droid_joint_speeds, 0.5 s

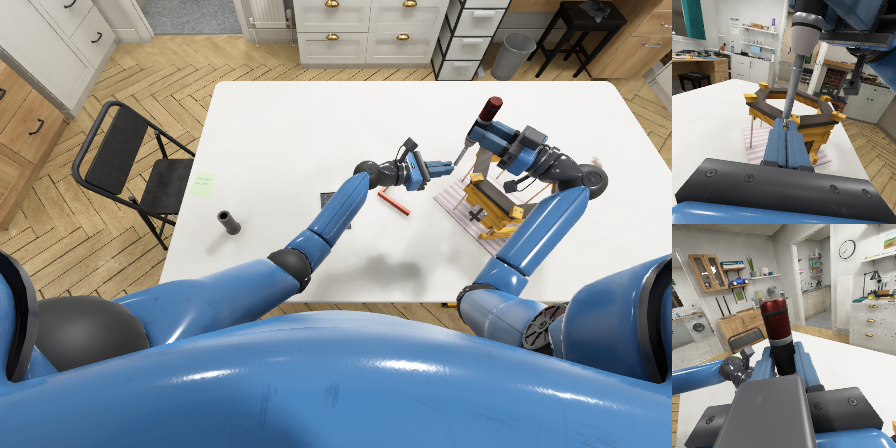R joints 41 16 104 91 -90 -60, 548 -323 374, 64 77 1, 77 -64 0, 29. L joints -35 28 64 80 -45 98, 548 -299 232, 18 -98 -10, -98 -18 0, 6. Torso joints 681. Base. Head 0 64. Camera 93 0 826, 44 0 -90, 0 -100 0

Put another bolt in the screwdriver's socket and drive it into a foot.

[0.35, 0.04, -0.04, 0.03, -0.08, 0.00, 1.00, 0.14, -0.10, 0.21, -0.27, -0.29, -0.38, 0.90, 0.000, 0.000, 0.000, 0.000, 0.00, 0.00]
